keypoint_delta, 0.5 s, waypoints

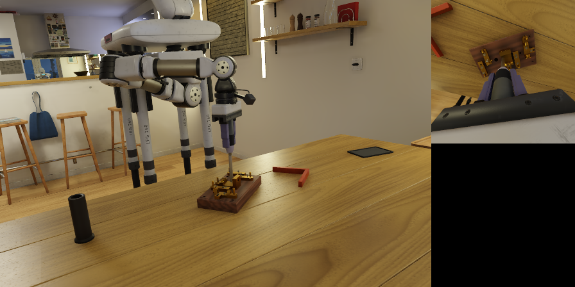R 24 227 922, -1 100 0, -47 0 -88, 31. Base. Camera 399, -2 24 97, 100 7 0

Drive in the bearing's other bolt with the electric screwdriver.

R499506500487500473517500527 B500500500
